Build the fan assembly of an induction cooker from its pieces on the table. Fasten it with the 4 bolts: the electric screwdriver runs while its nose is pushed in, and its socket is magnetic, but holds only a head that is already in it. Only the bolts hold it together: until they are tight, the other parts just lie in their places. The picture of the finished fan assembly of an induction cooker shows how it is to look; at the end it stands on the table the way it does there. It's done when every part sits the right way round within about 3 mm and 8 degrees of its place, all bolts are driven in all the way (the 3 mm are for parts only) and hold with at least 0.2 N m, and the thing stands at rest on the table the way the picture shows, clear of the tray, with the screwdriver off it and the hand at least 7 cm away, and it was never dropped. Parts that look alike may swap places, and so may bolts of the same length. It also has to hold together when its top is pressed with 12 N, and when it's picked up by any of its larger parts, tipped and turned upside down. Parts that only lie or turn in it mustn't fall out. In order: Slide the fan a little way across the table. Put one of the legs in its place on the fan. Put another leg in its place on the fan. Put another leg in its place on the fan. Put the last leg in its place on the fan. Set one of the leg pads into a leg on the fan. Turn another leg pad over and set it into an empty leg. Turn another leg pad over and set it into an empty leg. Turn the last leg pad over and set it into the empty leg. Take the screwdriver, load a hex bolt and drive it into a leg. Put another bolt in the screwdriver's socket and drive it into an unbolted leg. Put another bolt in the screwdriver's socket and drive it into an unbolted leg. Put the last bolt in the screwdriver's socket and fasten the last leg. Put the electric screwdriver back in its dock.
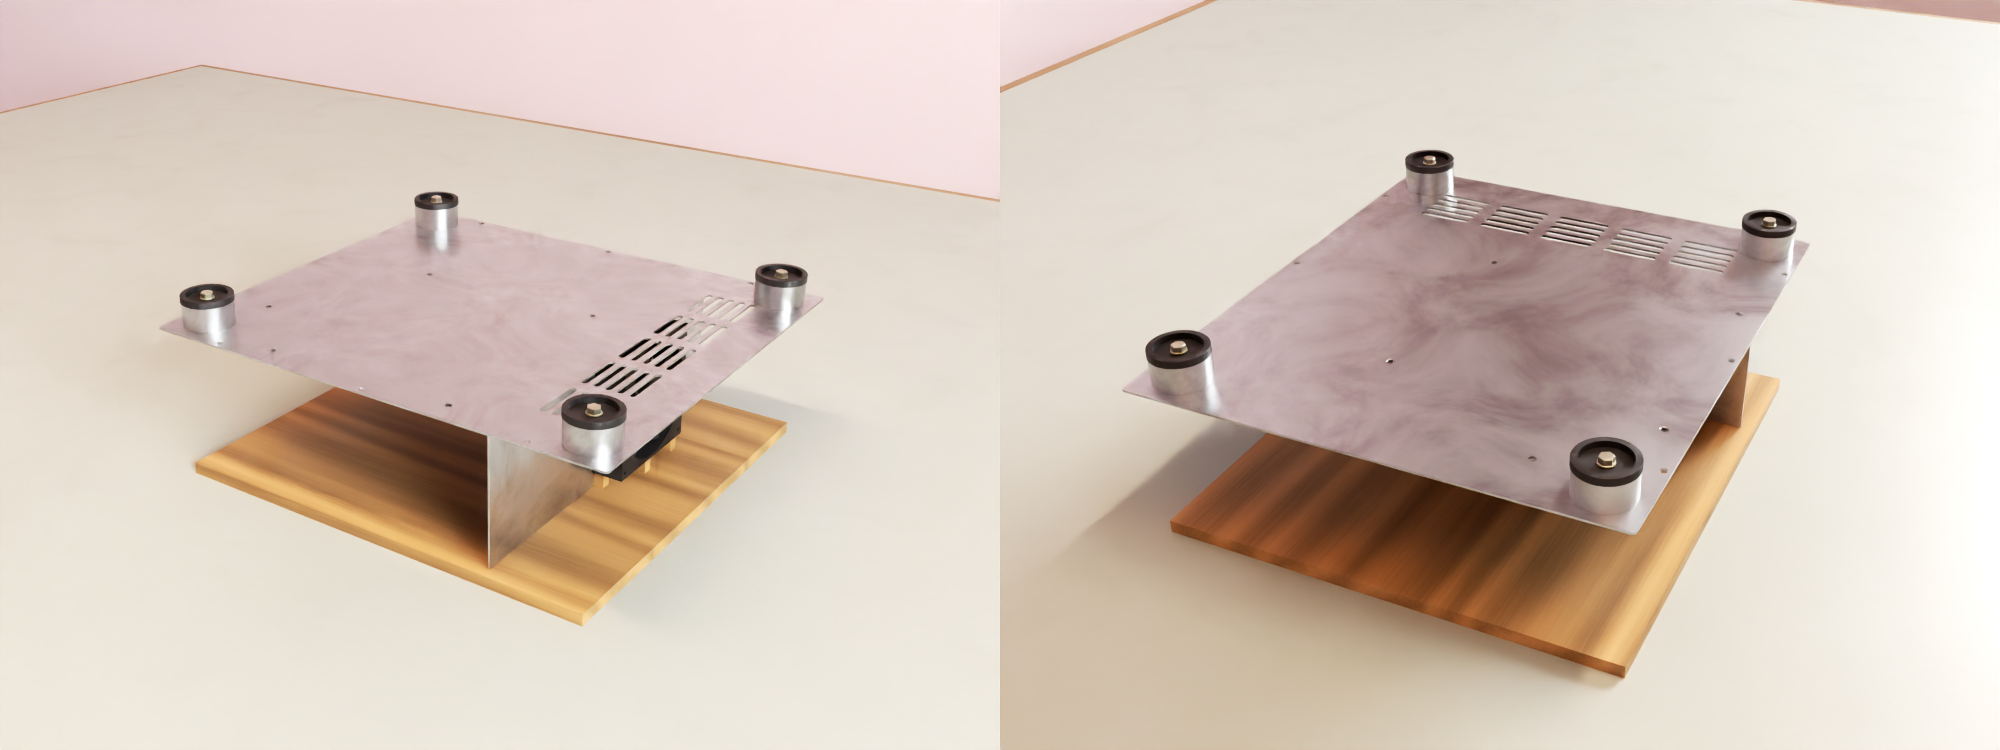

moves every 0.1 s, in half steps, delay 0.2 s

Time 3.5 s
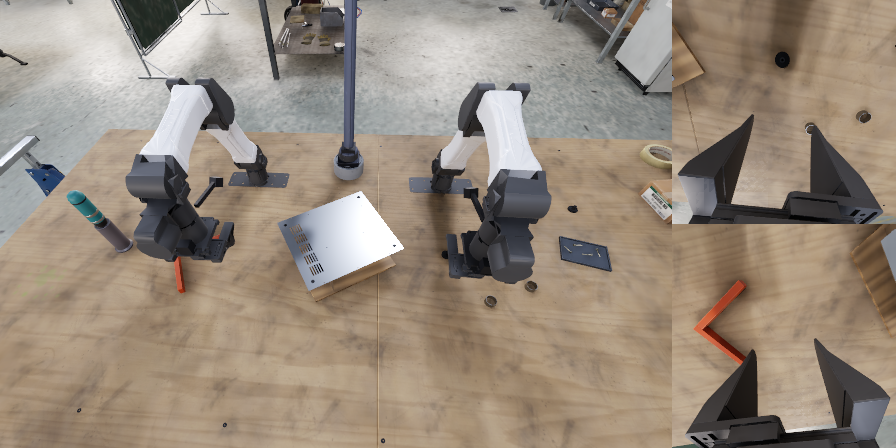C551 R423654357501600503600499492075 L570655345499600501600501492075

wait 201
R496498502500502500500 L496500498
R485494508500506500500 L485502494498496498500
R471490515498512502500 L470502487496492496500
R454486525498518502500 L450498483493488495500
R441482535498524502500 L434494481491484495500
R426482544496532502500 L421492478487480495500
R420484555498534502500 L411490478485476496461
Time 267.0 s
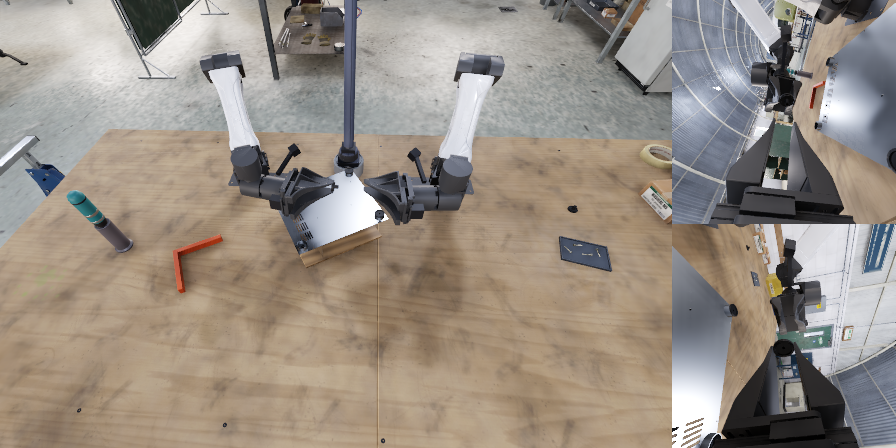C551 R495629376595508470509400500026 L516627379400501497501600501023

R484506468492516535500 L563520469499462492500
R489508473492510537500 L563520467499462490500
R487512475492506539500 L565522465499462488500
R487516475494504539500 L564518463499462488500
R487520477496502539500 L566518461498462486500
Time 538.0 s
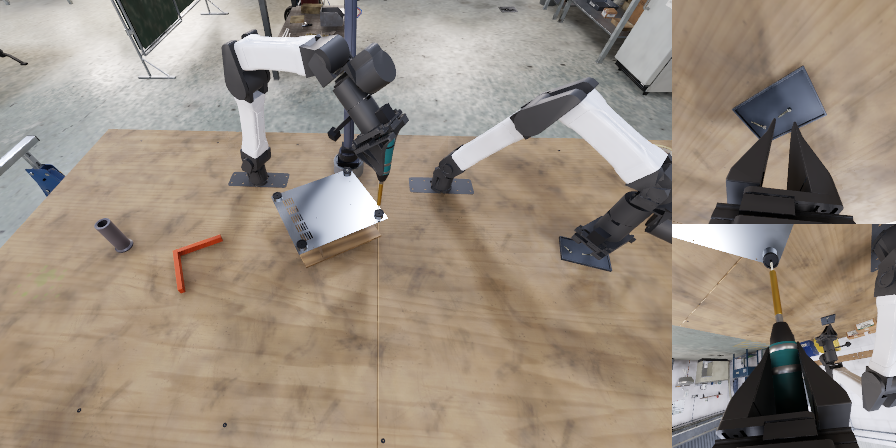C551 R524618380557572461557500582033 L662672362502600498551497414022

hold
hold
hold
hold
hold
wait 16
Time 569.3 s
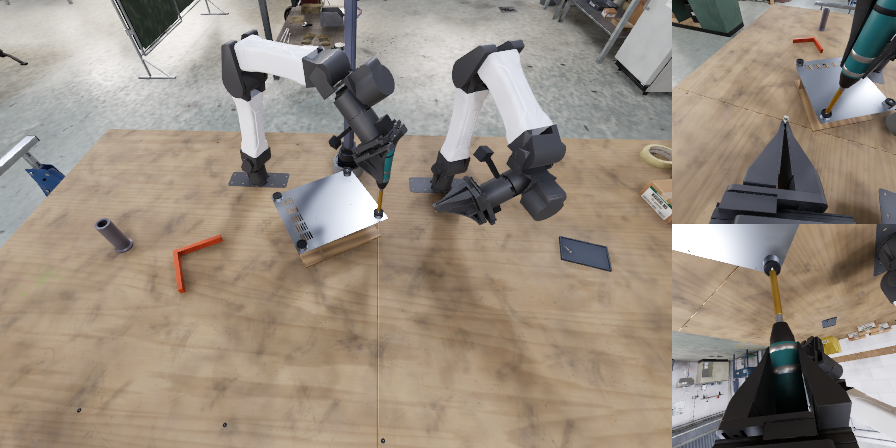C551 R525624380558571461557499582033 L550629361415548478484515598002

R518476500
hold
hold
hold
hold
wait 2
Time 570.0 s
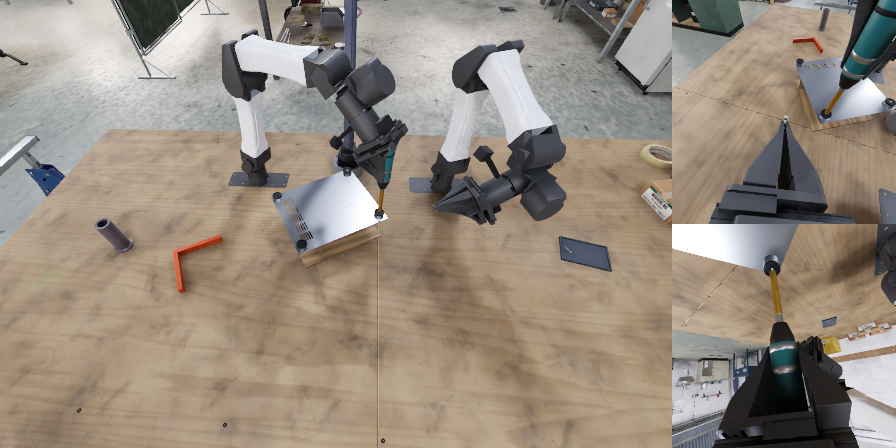C551 R526624381558571460557500582033 L550629361415548478484515598002

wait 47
R514480498497498490500
R502496504500500498500
R491516509505500508500
R477538515512500515500
R468562522517500524500
R457586531524500534500
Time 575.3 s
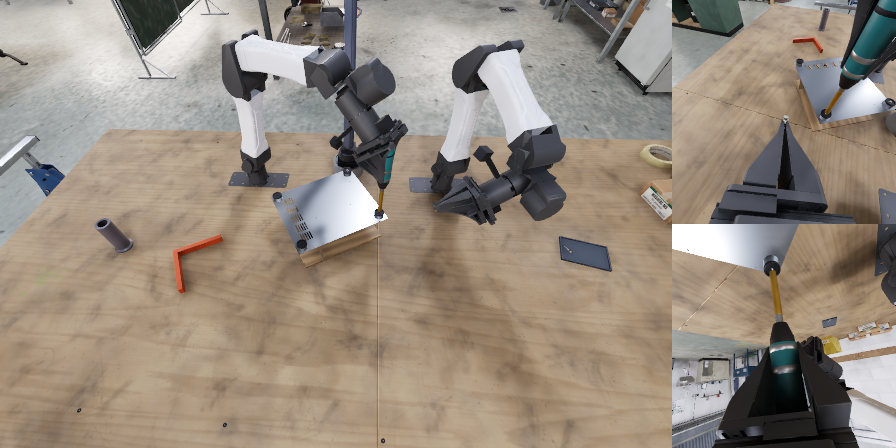C551 R525624381557572460557500582033 L550629361415548478484515598002

R445604532527500541500
R448604536529500541500
hold
R445602534527500541500
hold
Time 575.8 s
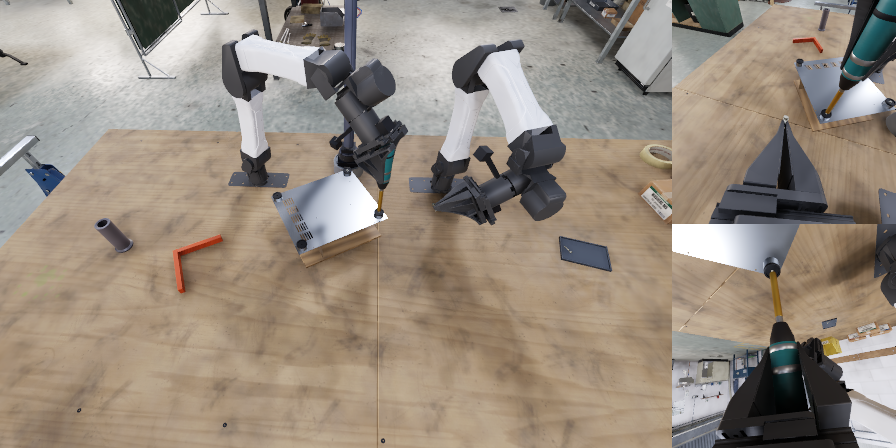C551 R525625381557572461557500582033 L550629361415548478484515598002

hold
R444602536
hold
hold
hold
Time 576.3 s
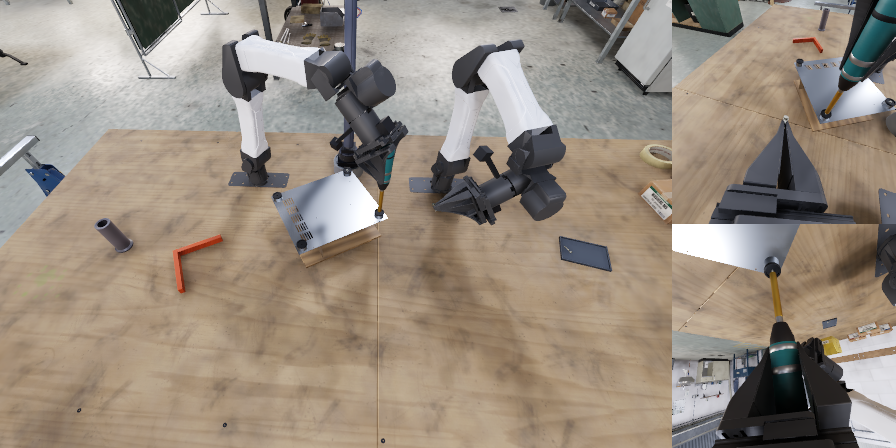C551 R525626380557572461557500582033 L550629361415548478484515598002

R446602538
hold
R443604534
hold
hold
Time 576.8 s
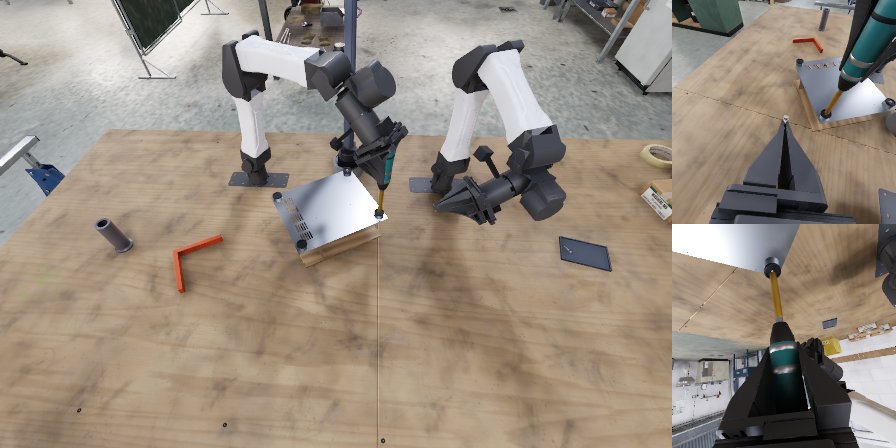C551 R525626381557572461557500582033 L550629361415548478484515598002

hold
hold
R444602536
hold
R444602538
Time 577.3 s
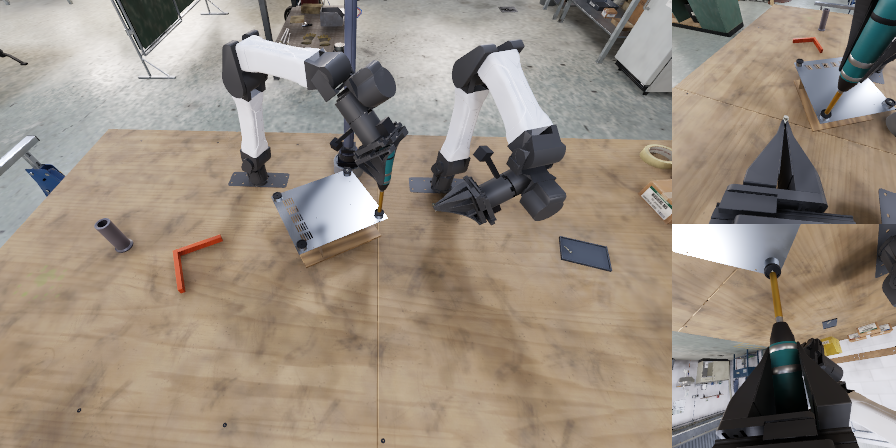C551 R525626381557572461557500582033 L550629361415548478484515598002

R442602539
R442602537
hold
R442602537
hold
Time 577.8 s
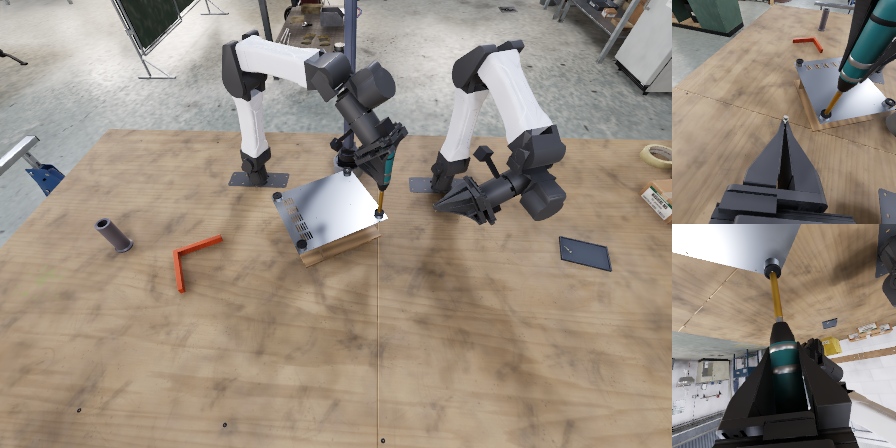C551 R525626381557572461557500582033 L550629361415548478484515598002

R444604538
hold
hold
hold
R442604537
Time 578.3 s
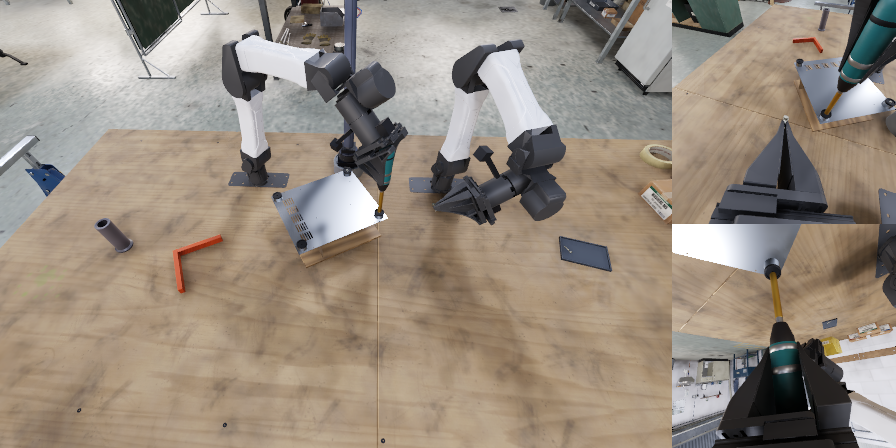C551 R525626381557572461557500582033 L550629361415548478484515598002

hold
hold
hold
hold
R442604539
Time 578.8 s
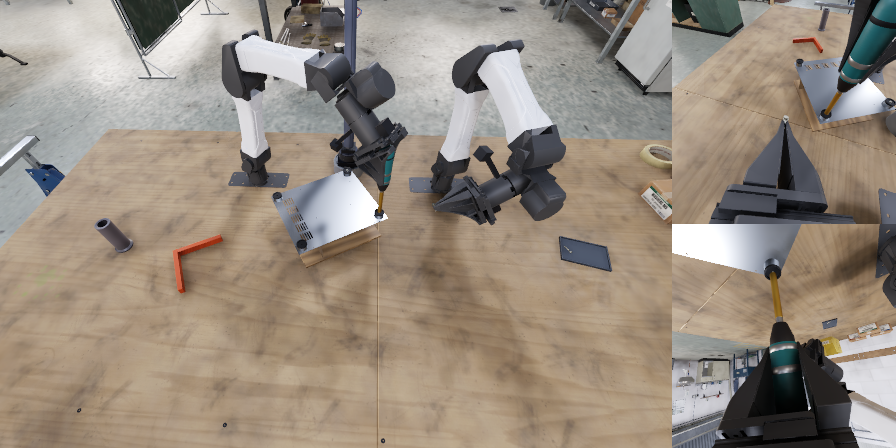C551 R525627381557572460557500582033 L550629361415548478484515598002

hold
R442604537
R444604536
hold
hold
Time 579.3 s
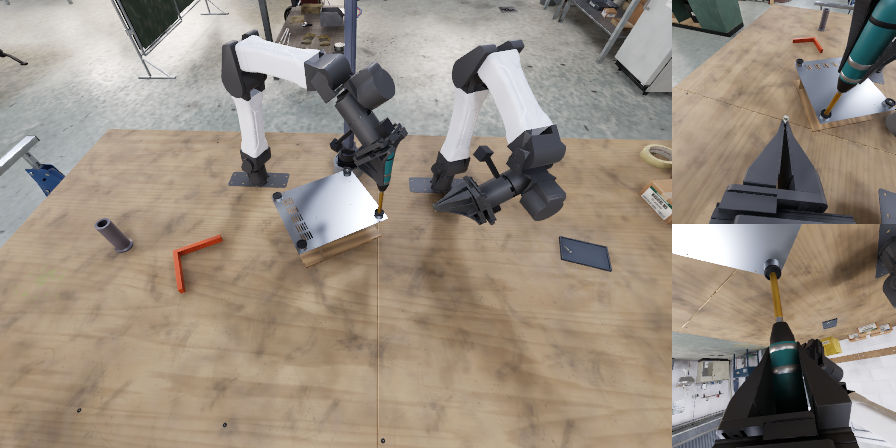C551 R525627381557572460557500582033 L550629361415548478484515598002

hold
hold
R444604538
hold
R444604536
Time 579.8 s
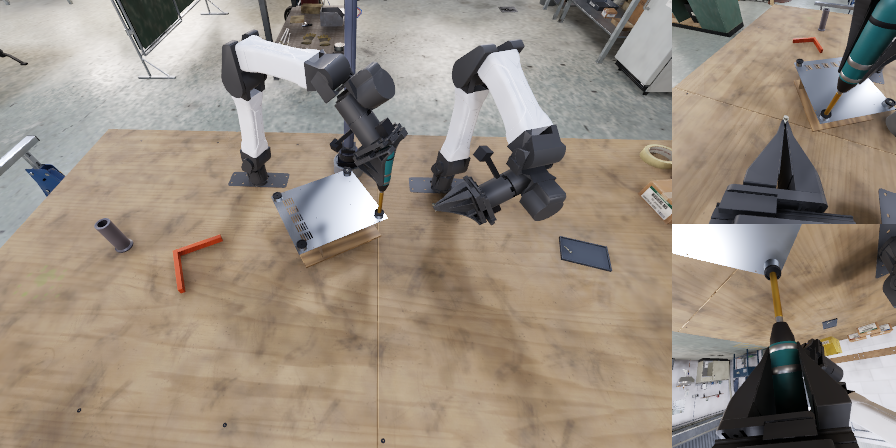C551 R525627381557572461557500582033 L550629361415548478484515598002

R444604536
hold
hold
R444604536
hold
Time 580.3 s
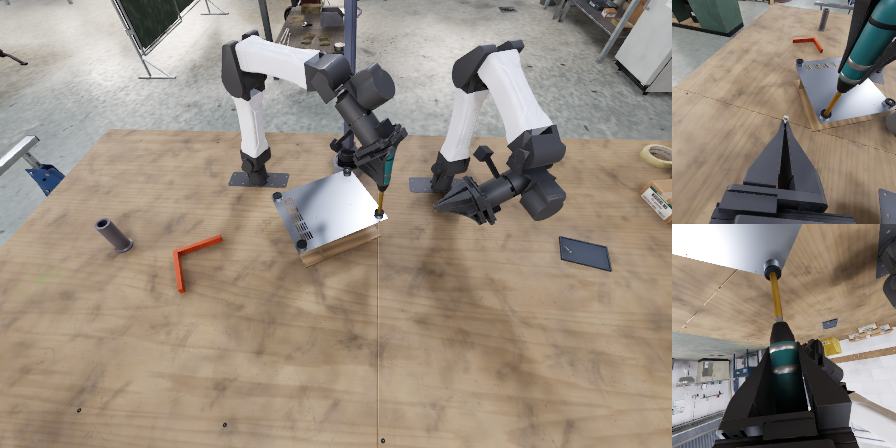C551 R525627381557572461557500582033 L550629361415548478484515598002

R444604538
hold
hold
hold
hold
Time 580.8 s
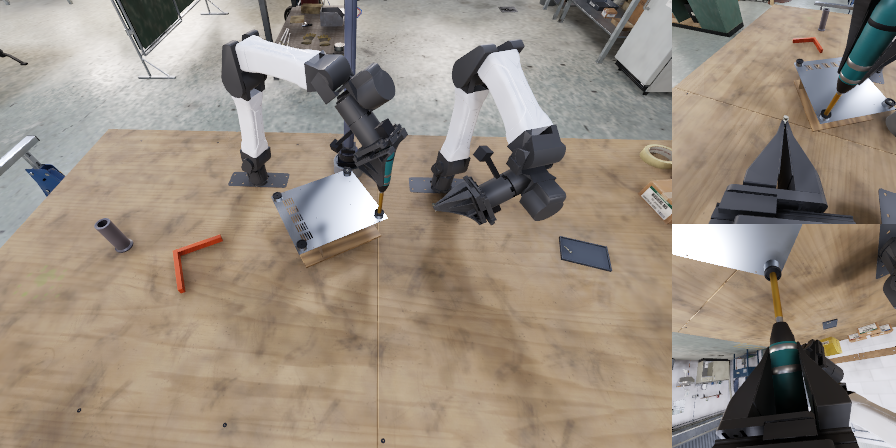C551 R525627381557572461557500582033 L550629361415548478484515598002

hold
hold
hold
hold
hold
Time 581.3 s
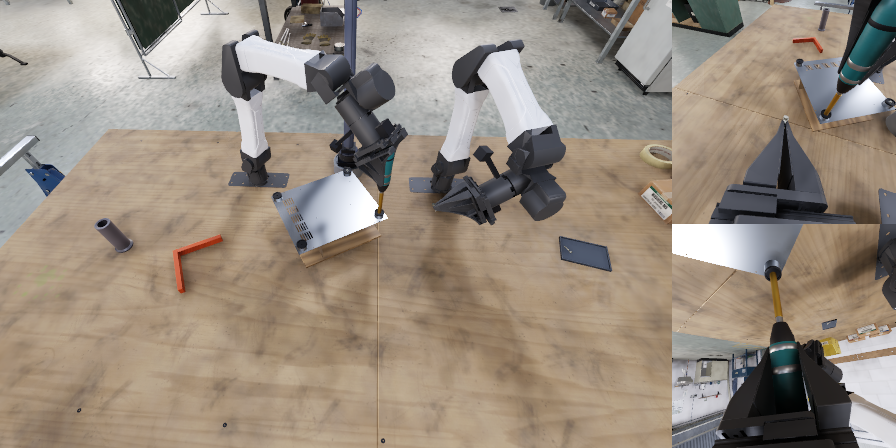C551 R525627381557572461556501583033 L550629361415548478484515598002

hold
hold
hold
hold
hold
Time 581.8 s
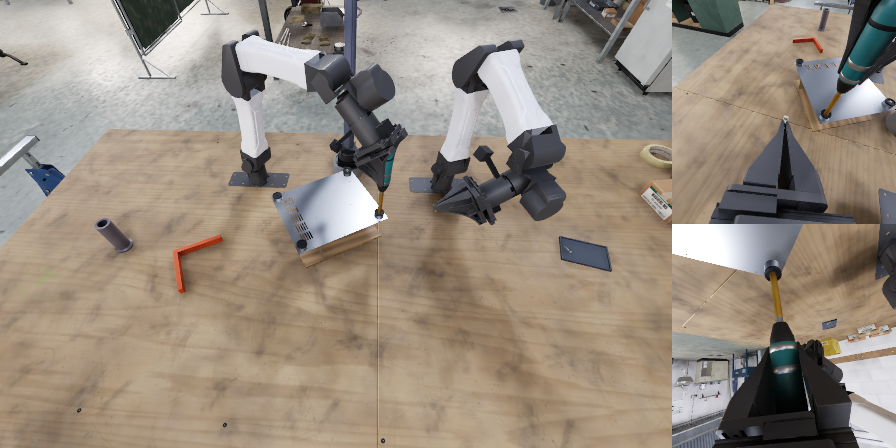C551 R525627381557572461556500583033 L550629361415548478484515598002

hold
hold
hold
hold
hold
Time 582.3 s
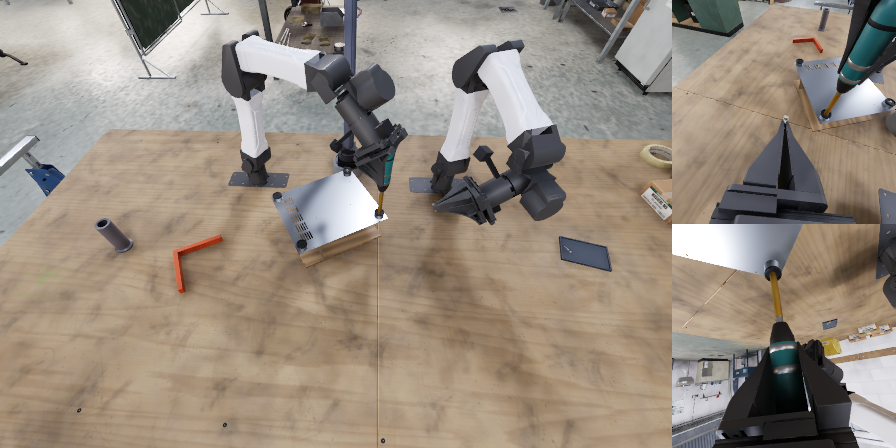C551 R525627381557572461557500582033 L550629361415548478484515598002

hold
hold
hold
hold
hold
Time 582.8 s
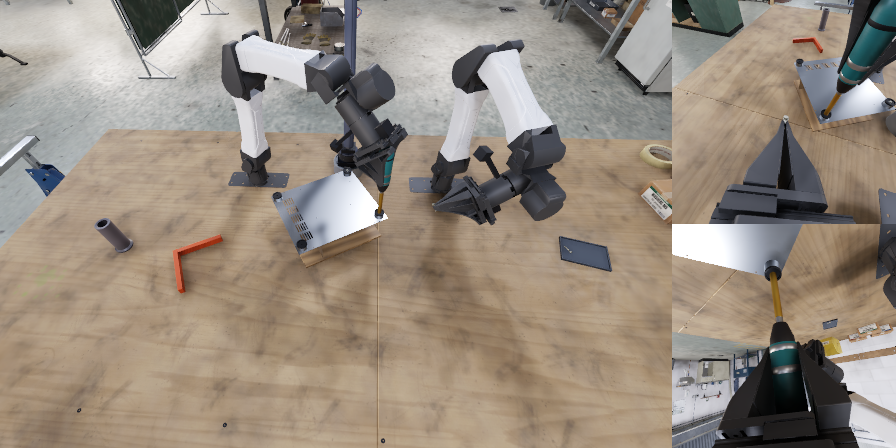C551 R525627381557572460557500582033 L550629361415548478484515598002

hold
hold
hold
hold
hold
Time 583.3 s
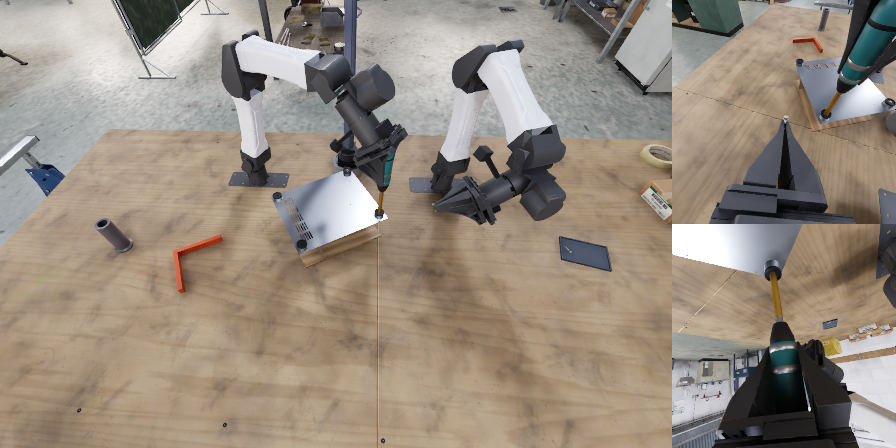C551 R525627381557572460557500582033 L550629361415548478484515598002

hold
hold
hold
hold
hold
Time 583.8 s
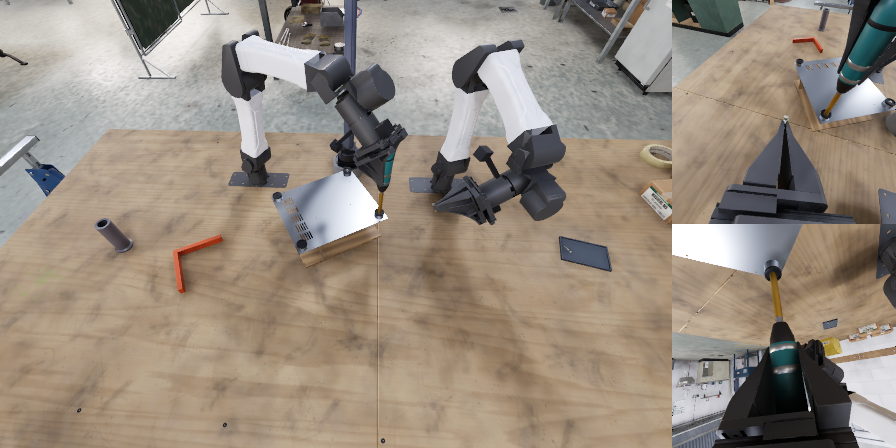C551 R525627381557572460557500582033 L550629361415548478484515598002

hold
hold
hold
hold
hold
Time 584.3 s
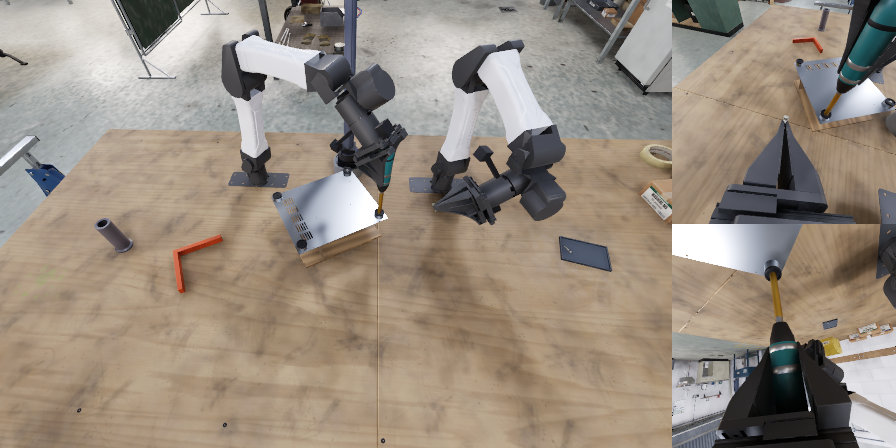C551 R525627381557572460557500582033 L550629361415548478484515598002

hold
hold
hold
hold
hold
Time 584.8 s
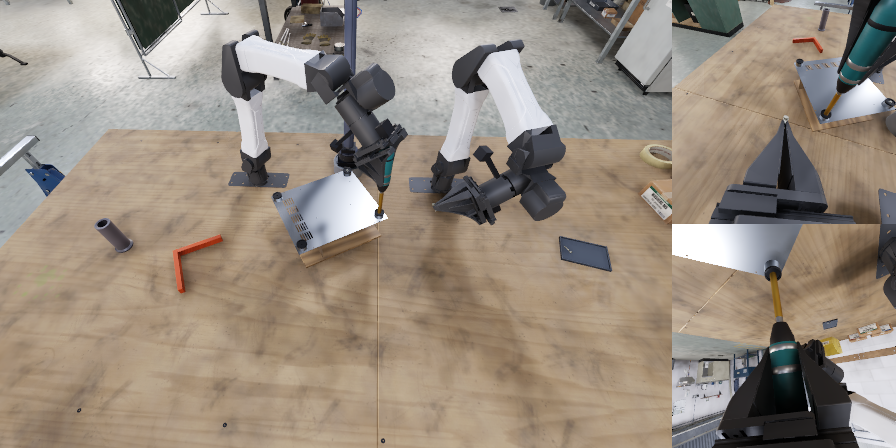C551 R525627381557572461557500582033 L550629361415548478484515598002

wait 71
R451592534524500538500 L496500500500502502500
R463572528519498530500 L490506499500506500500
R474552519514498521500 L482514500500512498500
R485532512509498513500 L472520501500518498500
R499510508502498504500 L466524504500524498500
R508486501498498496500 L460526504502528498500
R511470495494498487500 L454530505502532496500
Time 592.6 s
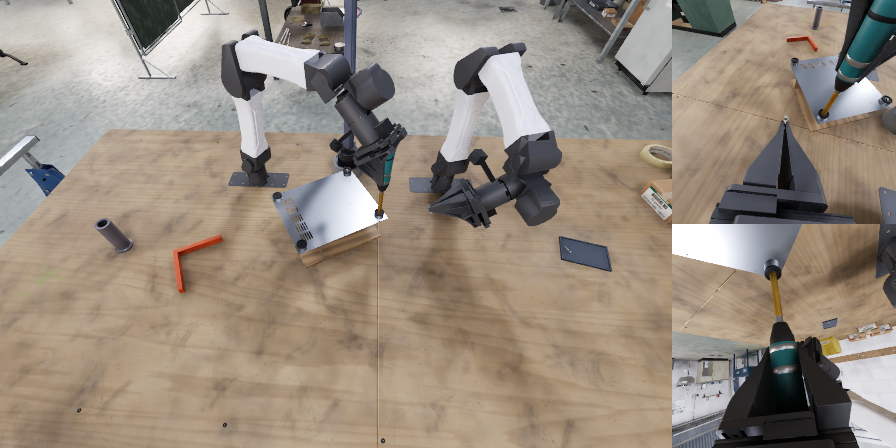C551 R525626381558571460557500582033 L546632362413548486492514599002

R509456493491498475500 L451534507502534496500
R505444493488498463500 L451534509502534498500
R499434492485496451500 L455530509502532498500
R497426490482496444500 L459524509502530498500
R495424490481496438500 L463522508502526498500
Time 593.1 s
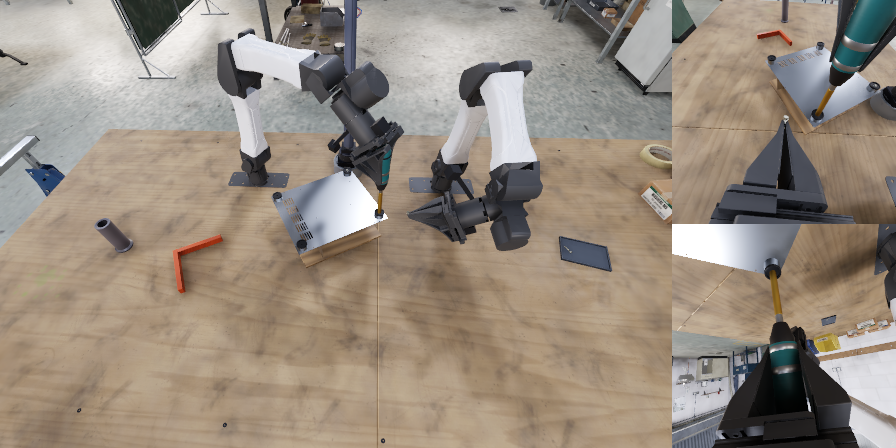C551 R523625380563566459557497582033 L535639364413549509517512598002

R493420493479496438500 L463520508502522500500
R493418493479494438500 L465516508502520500500
R493418495480494442500 L466506506502516500500
R495420494480496448500 L472496505500510500500
R500420496481496456500 L476490505500506500500
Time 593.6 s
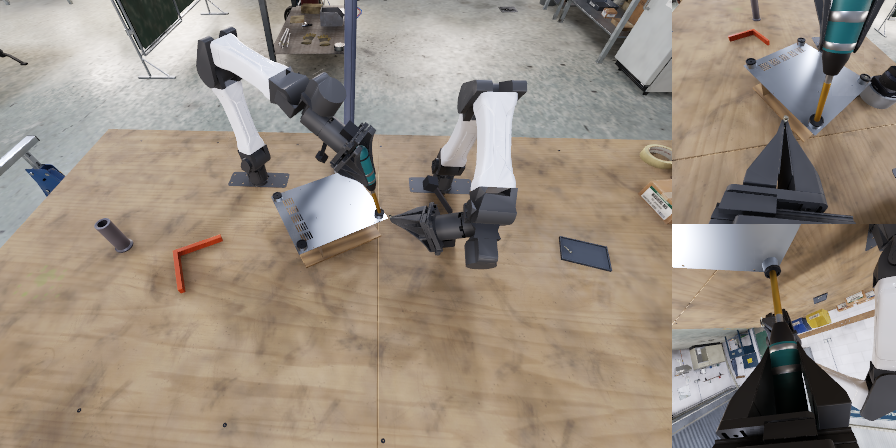C551 R516626381578546458554484583033 L526643365416549525535512593002

R502420498482496466500 L482490504
R504418498483496474500 L488488501
R502416498484494480500 L492490499
R499416494482494484500
R499406490476492483500
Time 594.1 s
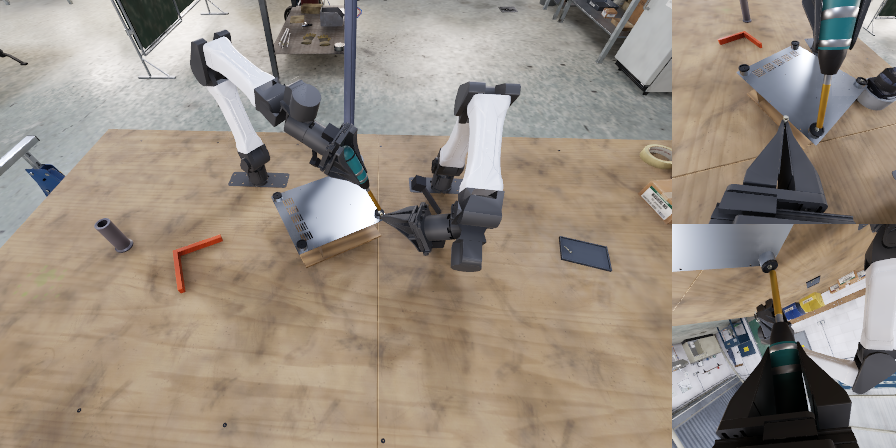C551 R512624382584536458551479583033 L522643366418549529538510592002

R496398486470490479500 L496492498
R490396485461488478500
R487400487455486479500 L496494500
R485404490451484479500 L498494500
R483414492452484481500
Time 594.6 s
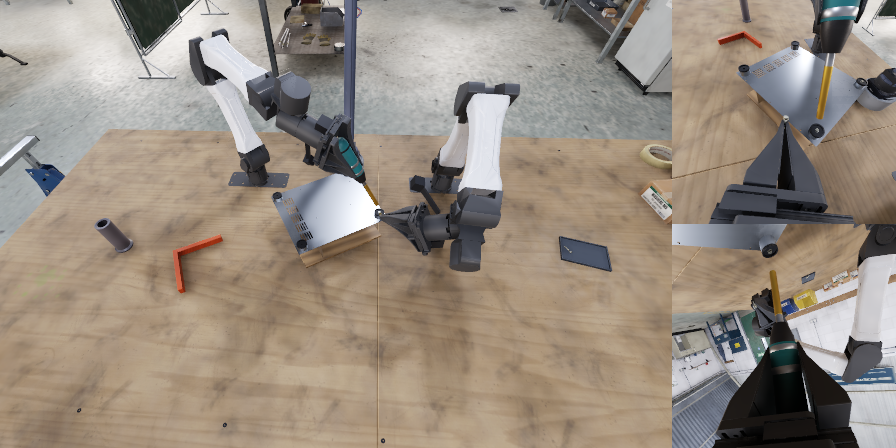C551 R509618381587531461545487588033 L522643366418549529538510592002

R483428492454484483500 L498496500
R485438494454486485500
R487442495456488487500 L498496502500500500500
R492440497458488486500
R496440496460490484500 L500496502
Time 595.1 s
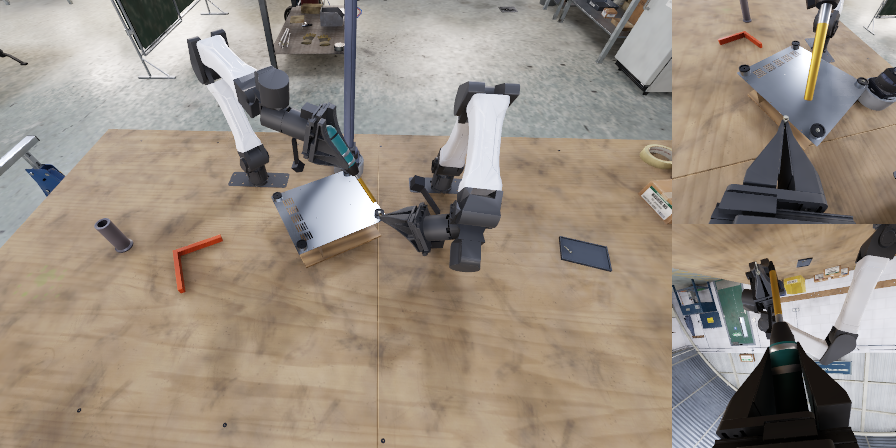C551 R504612379592518465534508594033 L522643366418549529538511592002

R498444496462492486500
R500448496466492486500 L498494502
R503454494470494487500
R509460493472494487500
R511464493477496488500
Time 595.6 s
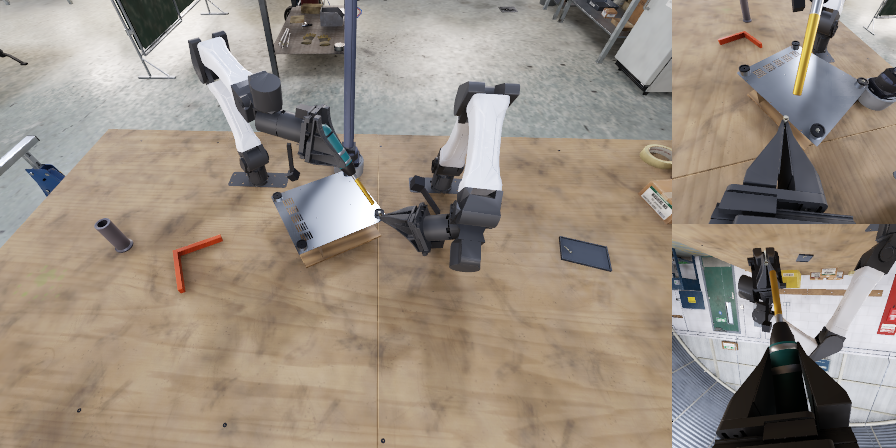C551 R503611379594512469528522594033 L522643366418549529538510592002

R509464489 L500496500
R507462489
hold
hold
hold
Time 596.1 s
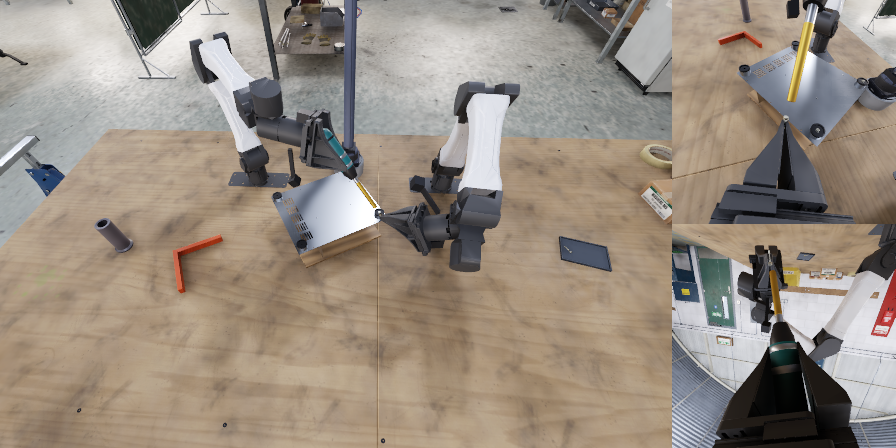C551 R504613378595511470527525593033 L522643366418549529538511592002

hold
hold
hold
hold
hold
hold
hold
hold
hold
hold
hold
hold
hold
hold
hold
hold
hold
hold
hold
hold
hold
hold
hold
hold
hold
hold
hold
hold
hold
hold
hold
hold
hold
hold
hold
hold
hold
hold
hold
hold
hold
R506454495
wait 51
L498496504
R506452497 L495492509
R506450497483500490500 L493488513
R504450496 L492486515498502500500
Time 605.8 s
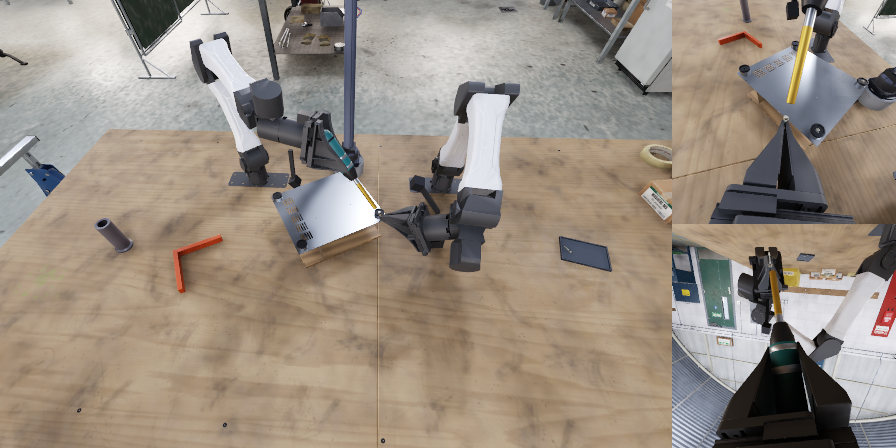C551 R504613378595511470526525593033 L522642366418549529538510592002

L493486513
R506446497483498488500 L493490509
R506448497485498488500 L495490509
R506454497487498489500 L495486509500500502500
R506462499487498491500 L493484507500500504500
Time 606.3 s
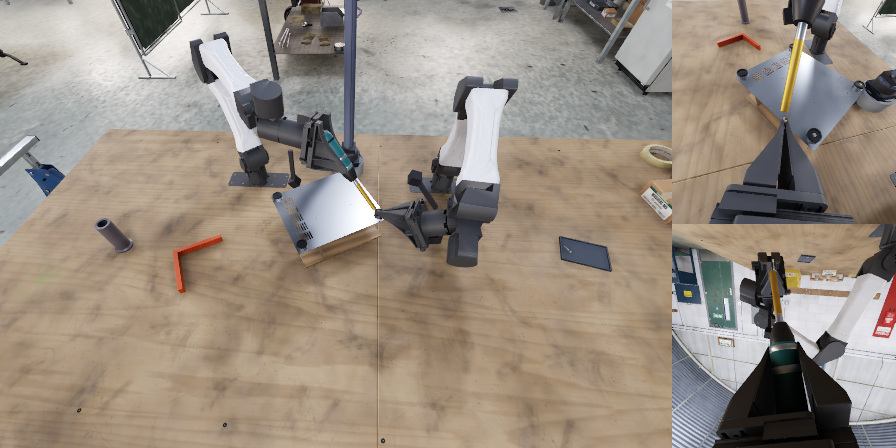C551 R504614378594512469527524593033 L520641368418549529539511591002

R506468499489498493500 L493482507503500506500
R504470496489500493500 L493484507503500506500
R504472496 L493484509
hold
L491484507503500508500
L488482503
R504474496 L486482500
hold
L486482504
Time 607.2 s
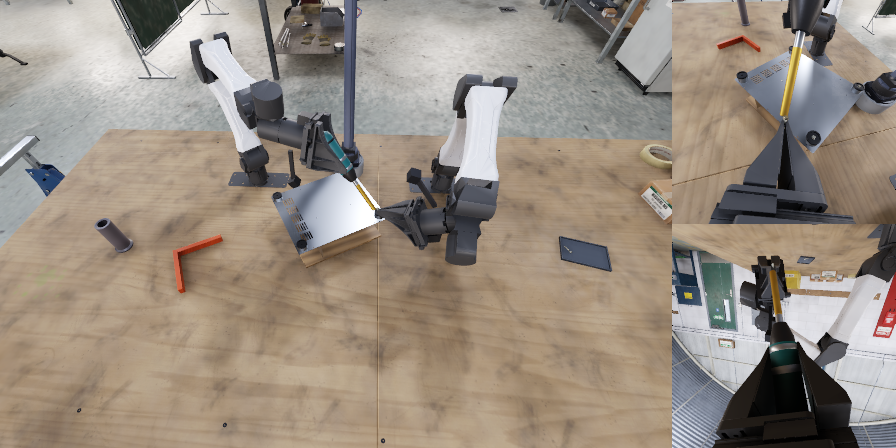C551 R504614378594513469527524593033 L520640369418549529539511592002

L487482507
L489484511
R506472497491498493500 L489484513
R506472497 L487484511
R506472497489498493500 L487482506
R506470497 L486482502503500510500
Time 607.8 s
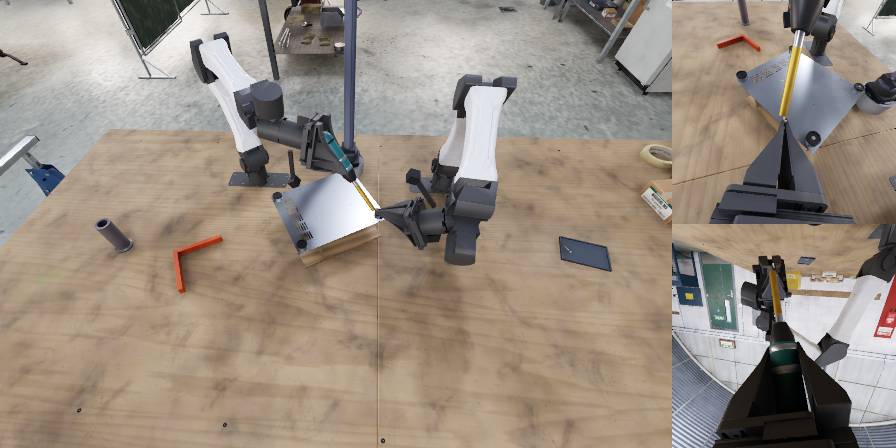C551 R504615378594514469527523593033 L520640369418549529539511592002

L486482504503500508500
hold
L489484507500500504500
R506468499 L489484509498500500500
R508464499487498491500 L489482511493500493500
R510460499487498487500 L491480509491498487500
R510454501488500485500 L491478509490498483500
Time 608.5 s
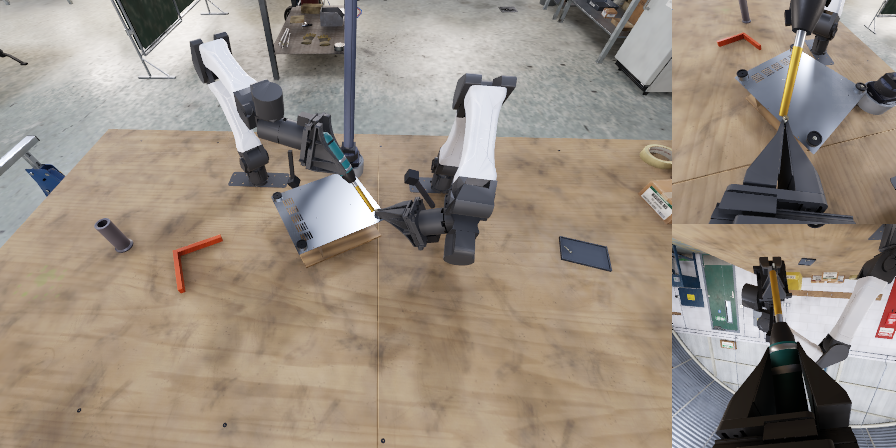C551 R503615378594514468528523593033 L519641369419552528538511592002

R510448501490504481500 L491478509492498483500
R508444503492510479500 L491476509493500487500
R508440503495514474500 L491474509493500491500
R508438501499518470500 L489474509495500494500
R508438501502522468500
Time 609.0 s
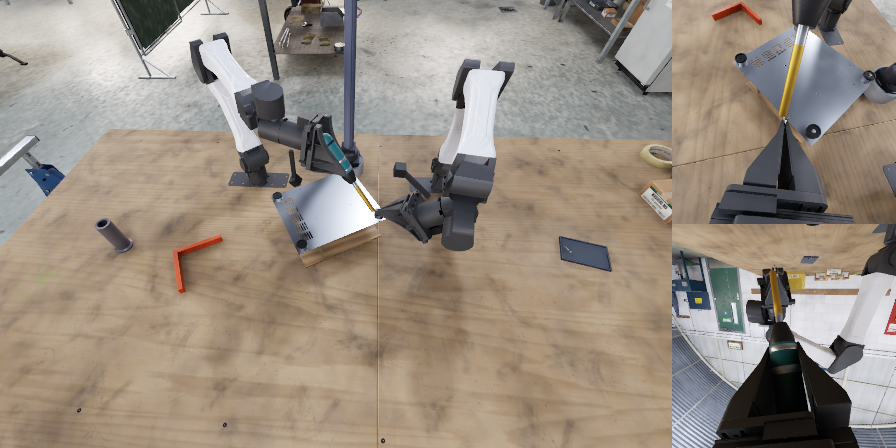C551 R504615378592512463535517592033 L520640369429567521538511592002

R508440503506526467500
R508440503508526467500
R508442503510526467500
R511446505510524467500
R513448505512524466500
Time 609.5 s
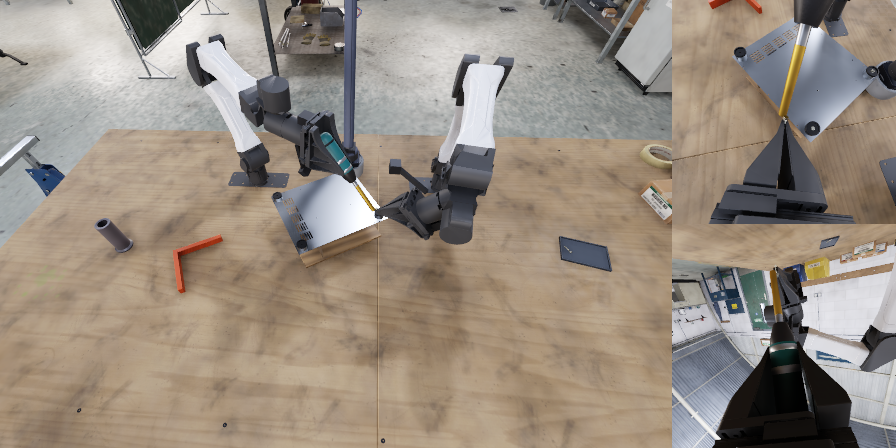C551 R503614377582510444557496582033 L520640369432571520537510592002

R514444502512526466500 L487478509501502508490
R512442501512526466500
R512442501514526466500
R512442499514528464500 L489480509
R512442497514528464500 L489480507
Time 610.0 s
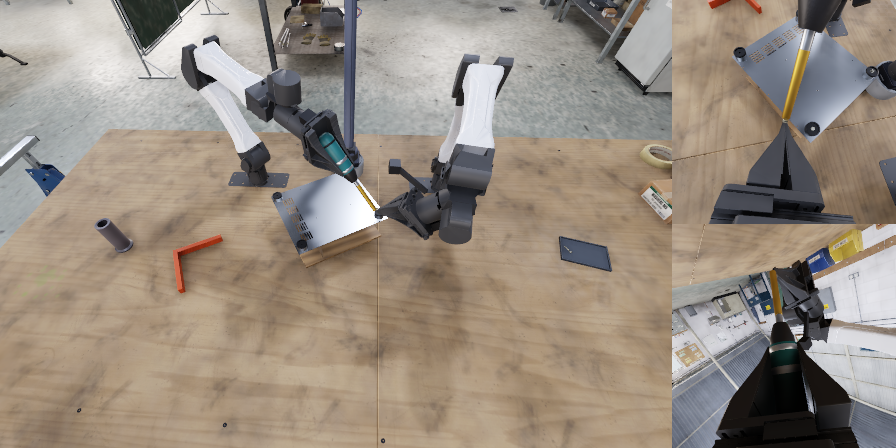C551 R503615378568513427573473563033 L520640369432571520538510592000

R512442497514526464500
R512442497514526466500
R512438497506522467500 L493484507501502506500
R511428495497514470500 L494490505500502502500
R507418493489506471500 L498496502500500500500
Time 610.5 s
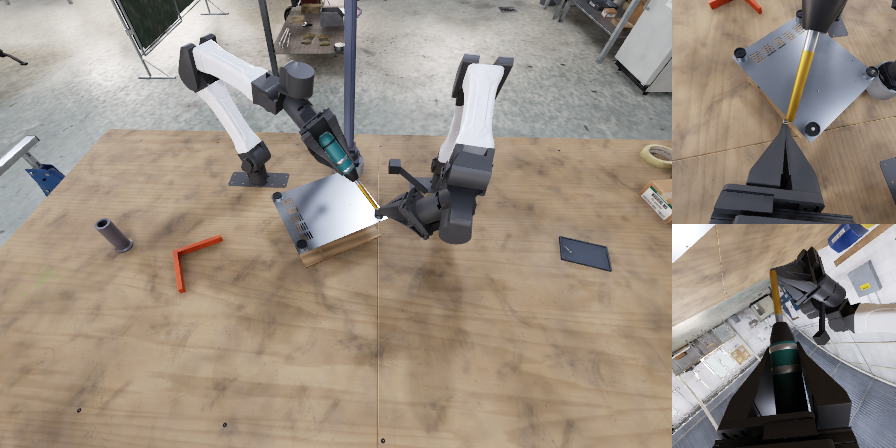C551 R503614378550520416580454537033 L520640369432571520538511592000

R505408491485504469500 L502506498498500496500
R503406492485504469500 L504510498497500494500
L504508500
hold
hold
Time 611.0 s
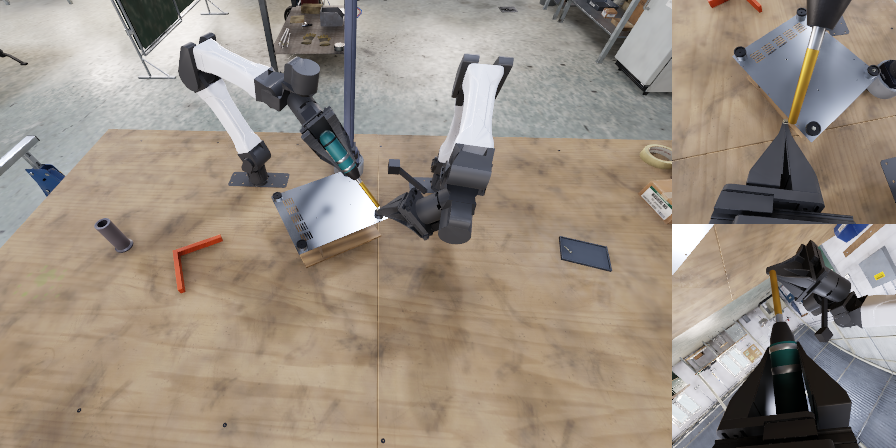C551 R503613378548519414580450533033 L520641368433572519538511592000

hold
hold
hold
hold
hold
